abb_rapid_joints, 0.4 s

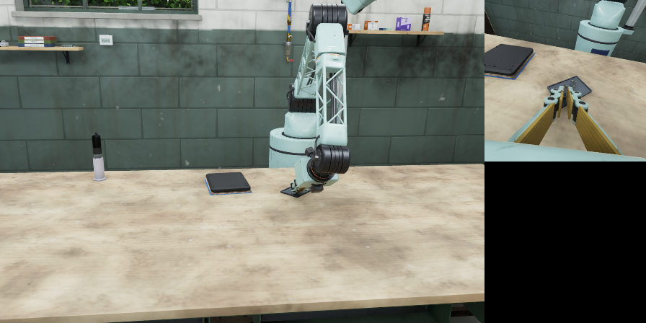R joints 20 55 95 -11 84 -7, 534 -256 29, -82 9 -57, 11 99 0, 8. Torso joints 11. Base. Camera 1873 -915 580, -91 30 -29, 31 95 2
MoveAbsJ [20.0,55.5,95.3,-11.4,83.8,-6.6], vmax, fine, tool0;
g_MoveTo 8.4;
Set_torso [10.7];
Set_base [0.0,0.0,0.0];

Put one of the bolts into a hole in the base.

MoveAbsJ [20.0,55.2,95.3,-11.4,83.9,-6.7], vmax, fine, tool0;
g_MoveTo 7.7;
